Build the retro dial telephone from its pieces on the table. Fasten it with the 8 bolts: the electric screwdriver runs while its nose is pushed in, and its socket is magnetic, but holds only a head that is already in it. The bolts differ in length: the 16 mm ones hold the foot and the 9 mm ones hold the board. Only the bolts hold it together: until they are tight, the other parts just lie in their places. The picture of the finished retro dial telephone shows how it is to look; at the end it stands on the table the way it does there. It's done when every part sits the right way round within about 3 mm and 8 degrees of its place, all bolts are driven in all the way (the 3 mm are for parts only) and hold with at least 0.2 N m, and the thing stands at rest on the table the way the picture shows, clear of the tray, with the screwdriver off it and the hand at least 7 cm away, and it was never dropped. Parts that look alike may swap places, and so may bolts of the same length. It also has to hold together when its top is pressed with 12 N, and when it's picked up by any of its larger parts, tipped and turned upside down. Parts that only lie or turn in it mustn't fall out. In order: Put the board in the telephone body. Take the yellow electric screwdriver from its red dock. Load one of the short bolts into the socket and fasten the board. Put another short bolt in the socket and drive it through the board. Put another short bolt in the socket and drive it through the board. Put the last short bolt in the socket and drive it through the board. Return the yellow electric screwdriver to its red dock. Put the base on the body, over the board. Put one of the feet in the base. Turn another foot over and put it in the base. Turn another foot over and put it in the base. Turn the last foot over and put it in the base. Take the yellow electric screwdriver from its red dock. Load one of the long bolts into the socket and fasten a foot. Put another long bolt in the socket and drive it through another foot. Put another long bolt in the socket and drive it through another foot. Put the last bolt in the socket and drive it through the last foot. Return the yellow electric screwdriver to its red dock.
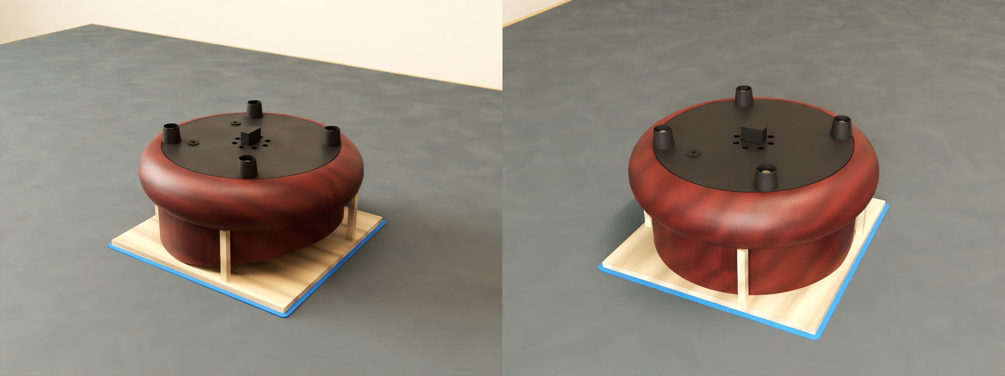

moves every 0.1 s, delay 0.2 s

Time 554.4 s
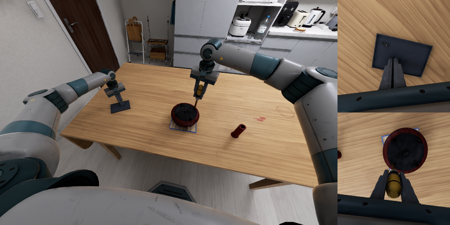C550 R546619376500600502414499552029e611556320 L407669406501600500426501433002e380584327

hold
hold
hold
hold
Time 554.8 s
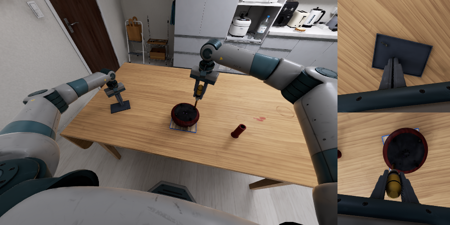C550 R546619376500600501414499551029e610556320 L407669406501600500426501433002e380584327

hold
hold
R501505498
hold
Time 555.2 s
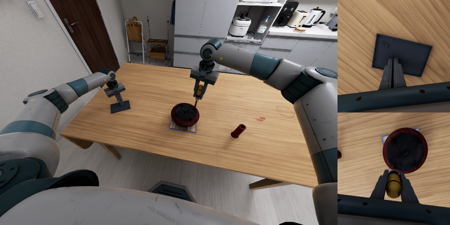C550 R546619376500600501414499552029e610556320 L407669406501600500426501433002e380584327

hold
hold
hold
hold
hold
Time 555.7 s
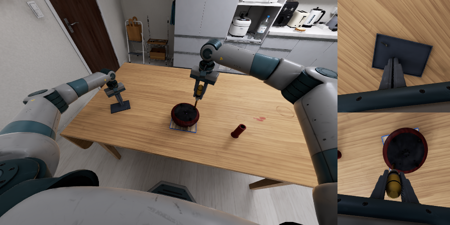C550 R546619376500600502414499552029e611556320 L407669407501600500426501433002e380584327

hold
Re497511501
hold
hold
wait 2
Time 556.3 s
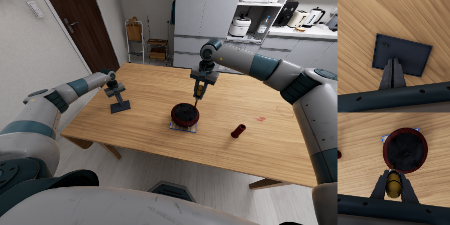C550 R546620376500600501414499552029e610558320 L407670406501600500426501433002e380584327

hold
hold
hold
hold
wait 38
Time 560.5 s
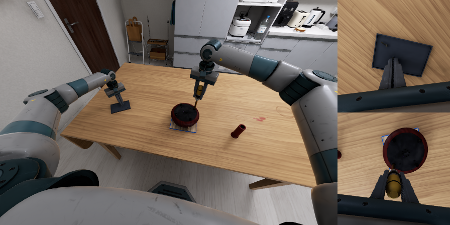C550 R546620376500600502414499552029e610558320 L407670406501600500426501433002e380584327

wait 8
R501503498 L500496499
R501500498 L501493499
R501494498 L503487497500499499500
R501487498 L508481494500498497500
R498481497 L518478488498496492500
R495473496 L530478480497494487500
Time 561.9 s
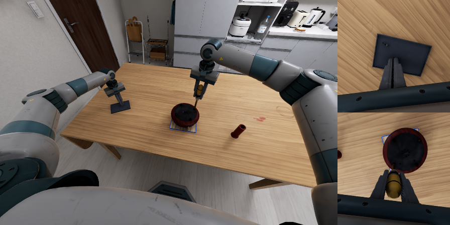C550 R546619376500600501414499552029e611558320 L407667406502600500426501433002e379583326

R485468491 L540479472495492482500
R473470485 L547481467493490478500
R461474480 L552482465492490476500
R453477475 L554482464491489475500
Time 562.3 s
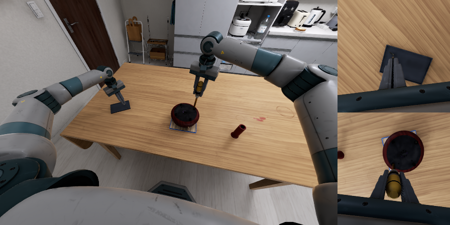C550 R542611374500600501414499552029e608553321 L418661399518598497432510427002e374582322

R448478473 L556482463491490475500
R446479472 L555481462490490475500
R446479472 L555481462489490474500
R445479472 L555481462488490475500
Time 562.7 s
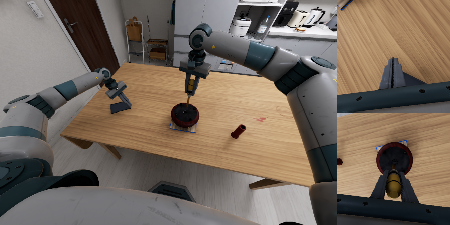C550 R526604366500600502414499552029e600549324 L435655388543590492445519419002e370584316

R445479472e459482511 L554481463487491475500
R445479471e458472508 L554481463487491475500
R446479471 L554480463486492475500
R448480472 L554480463486492475500
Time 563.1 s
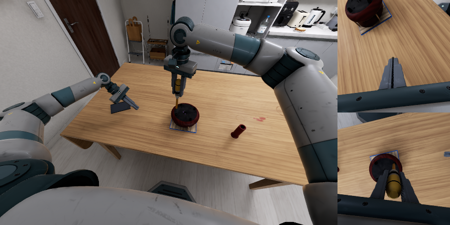C550 R509598358500600501414500552029e588544328 L451650377566574487459521411002e367588311

R455482476 L553478463486493476500e501521486
R466486482 L553479463485493476500
R480491488 L552479463485494476500
L552479463484495476500
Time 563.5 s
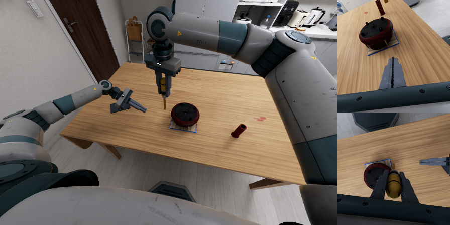C550 R494592350500600501414500552029e576536329 L468643366584552483471516406002e366594306

R497497497 L550479464485496477500
L547479466485497478500
L539482471487498481500
L530486478490498486500e510522493
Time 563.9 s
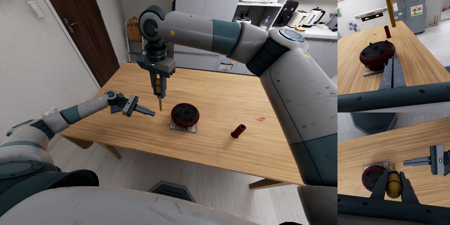C550 R491591349500600501414499552029e573536330 L484637355595526481479506402002e369604301

L519491486494499491500
hold
hold
hold
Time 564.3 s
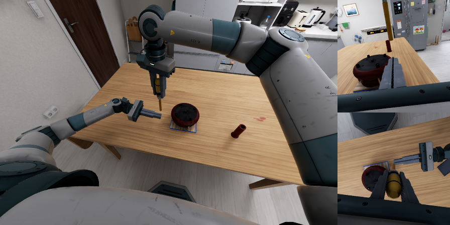C550 R491591349500600501414499552029e573536330 L491634350597512481481500402002e371609299

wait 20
R501501498
R501505499
R502513499
R502520499
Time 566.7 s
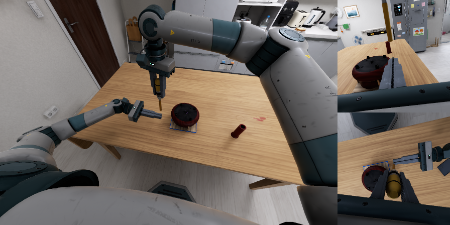C550 R491591349500600501414499552029e573536330 L492633349597512481481500402002e371609299

R502523499
R502522499
R501517499
R501511499
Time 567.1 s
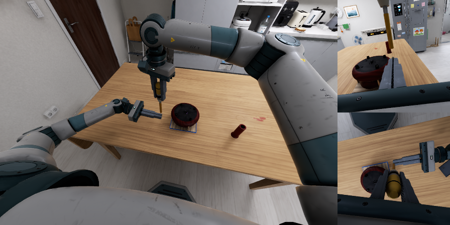C550 R491598349500600501414499552029e574540330 L492633349597512481481500402002e371609299

R501506499 L501498499
R501504499
R501503499
R501502499
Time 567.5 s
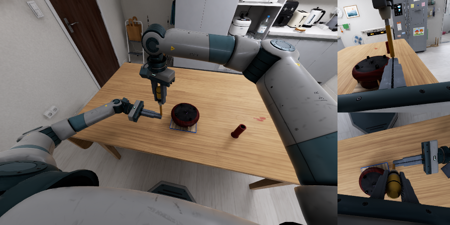C550 R491602349500600501414499552029e574542330 L492633349597512481481500402002e371609299

hold
R500501499
hold
R500501497
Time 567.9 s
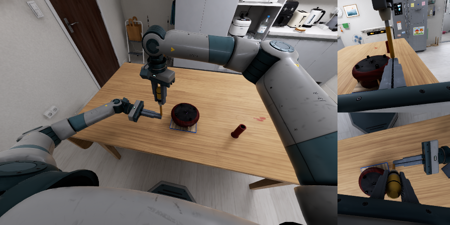C550 R491602350500600501414500552029e574543330 L492634350597512481481500402002e371609299

hold
R502500496
R503500497
R503500499
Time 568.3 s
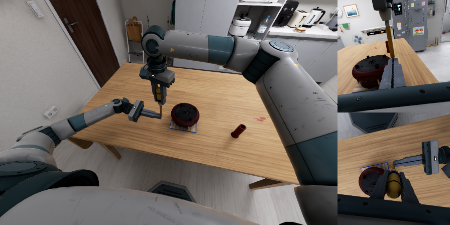C550 R491602349500600502415499552029e574542330 L492634349597512481481500402002e371609299

R502502500
R501504500
R500506499
R500507498
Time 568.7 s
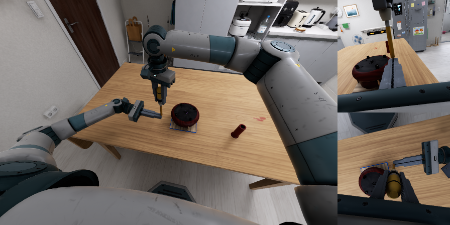C550 R492603350500600501414499552029e574543330 L492634350597512481481500402002e371609299

hold
R501505498
hold
hold
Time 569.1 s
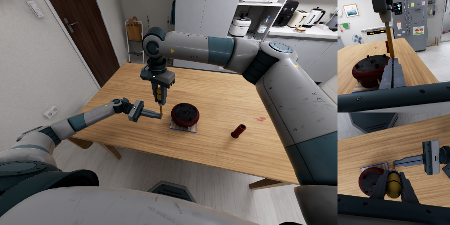C550 R491604350500600501414500552029e574543330 L492634350597513481481500402001e371609299

R501500498
R500498498
R500497498
hold
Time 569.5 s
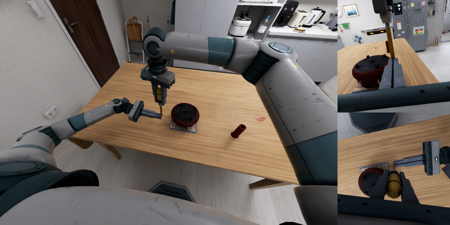C550 R491603349500600501414500552029e574543330 L492634350597512481481500402002e371609299

hold
hold
hold
hold
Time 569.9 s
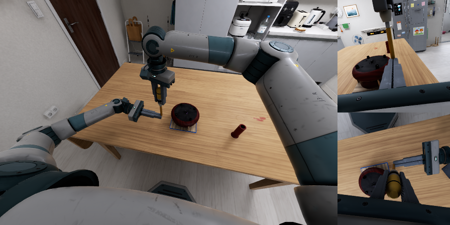C550 R491603349500600501414500552029e574543330 L492633350597512481481500402001e371609299

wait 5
L501498498500500499515
L501498498500500499507
hold
L500500499500500500503
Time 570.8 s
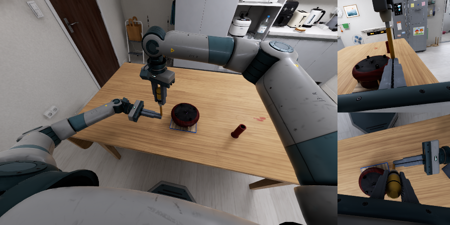C550 R491603349500600501414499552029e574543330 L492633350598512481481500402017e371609299

R501497499
R501495499
R501491499
R501486498
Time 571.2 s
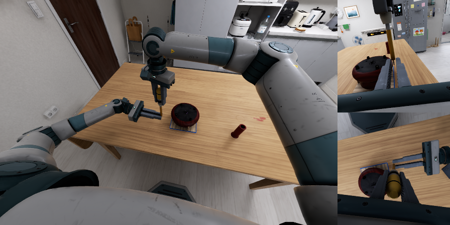C550 R491603349500600501414499552029e574543330 L492633349598511481481500402014e371609299

R501480498
R501480499
R500483499
hold
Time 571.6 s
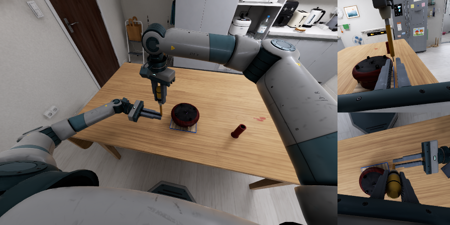C550 R491599349500600501414499552029e574540330 L492633349598511481481500402014e371609299

R501494499
hold
hold
R501498498
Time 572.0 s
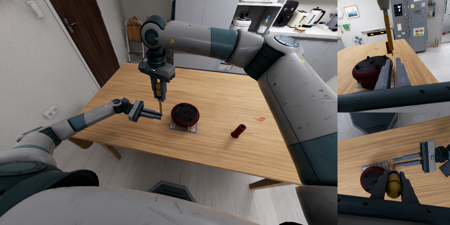C550 R491597349500600501414499552029e574539330 L492633349598511481481500402014e371610299

hold
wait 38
R504499502 L498499499
R509501507 L493498500
R519504518 L484498503498499502500
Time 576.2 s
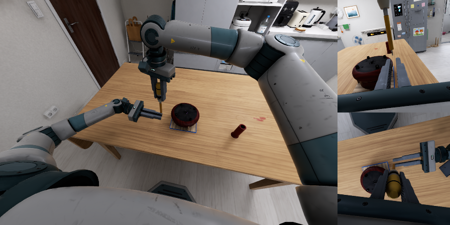C550 R491596349500600501414499552029e574539330 L492633349598511481481500402014e371609299

R528507528 L475498507495499504500
R535510537 L471502511487497511500
R540511542 L470505515478496517500
R542512544 L473509518470493524500
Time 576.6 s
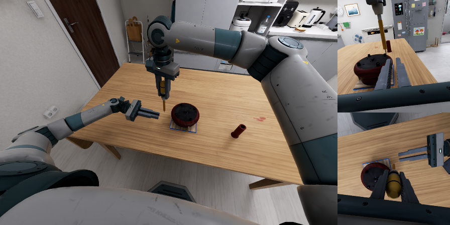C550 R498599357500600501414499552029e579541330 L485633351597514481482494402014e368606298

R543512545 L474512520465490528500
R543512545 L475513521463487531500
R543513546 L475514521462484532500
R539515541 L474514521463481533500
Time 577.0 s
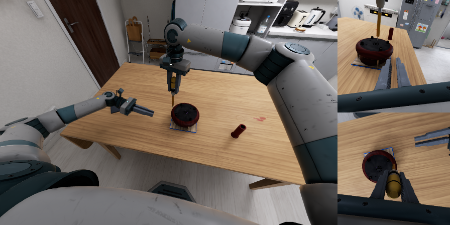C550 R511603372500600501414499552029e585544329 L477637357592534481497457410014e365595303

R533517534 L474514521464478533500
R523516522 L473513522466475532500
R514514513 L473513522468473532503
R507509505 L473512522470470532500
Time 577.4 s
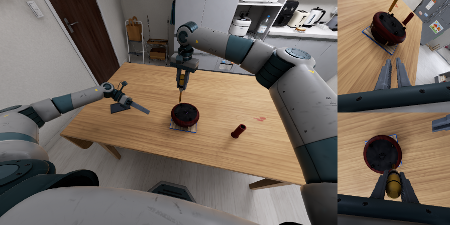C550 R522609384500600501414499552029e587547328 L468642364581556481534430437014e364585309

L474512522472468532495
L474512522474466532500e512477522
L473512522476464531500
L473511522478462531500
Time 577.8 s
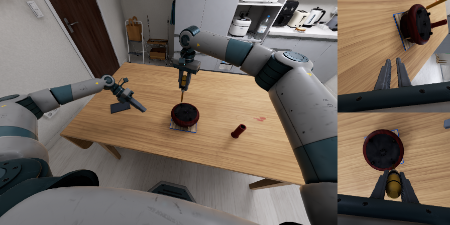C550 R523611386500600501414499552029e588549328 L460646371564575484572434478012e367577315

L472511522481461530500
L472511522484459530500
L472510522486458529500
L472510523489457529500
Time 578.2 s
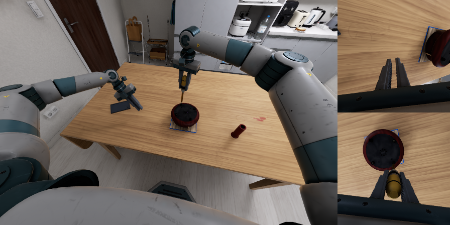C550 R523611386500600501414499552029e588549328 L451651379543589486589461525012e371572321

L472509523492456529500
L472509523495455528500
L472508523498454528500e525491522
L472508523501454527500
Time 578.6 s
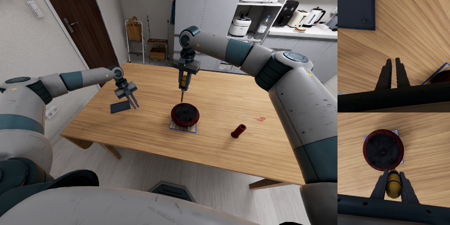C550 R523611385500600501414499552029e588549328 L442654386519598490574492567012e376569327

L472507523504454526500
L472507522507455525500
L473506522509457524500
L477505517509463521500
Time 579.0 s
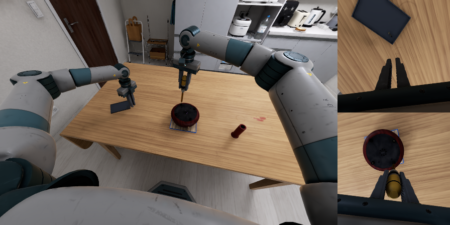C550 R523611385500600501414499552029e587548328 L433657393495600495532507594012e383567333

L482503513508472516500
L489501508506482510500
hold
hold
